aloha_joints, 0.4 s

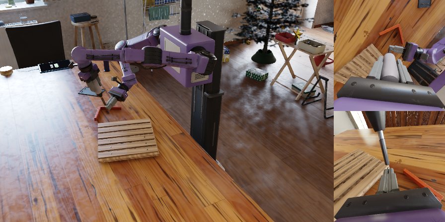R joints 60 43 87 120 -21 59 64, 515 -10 82, 78 45 -43, 50 -87 0, 2. L joints 108 4 64 45 100 115 -62, 574 22 235, -29 -18 -94, -81 -47 35, 37. Torso joints 700. Base. Camera 883 1519 987, -37 -77 -52, -90 43 0
[1.894, 0.065, 1.120, 0.789, 1.754, 2.015, -1.078, 0.39, 1.053, 0.751, 1.512, 2.096, -0.361, 1.032, 1.118, 0.02, 0.700, 0.000, 0.000, 0.000]

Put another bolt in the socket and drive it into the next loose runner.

[1.896, 0.066, 1.120, 0.791, 1.754, 2.017, -1.078, 0.29, 1.034, 0.753, 1.523, 2.097, -0.422, 1.022, 1.151, 0.00, 0.700, 0.000, 0.000, 0.000]
